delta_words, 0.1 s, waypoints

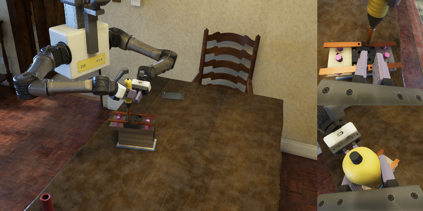R -107 726 1338, 68 47 57, 64 0 -76, 35. L -87 808 1417, -30 49 -82, -94 0 34, 15. Base. Camera 1046, 2 51 86, 100 -4 0

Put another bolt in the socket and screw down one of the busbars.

R right 1 down 5 tipaway 0 close 15 L near 1 tipnear 1 B500500500
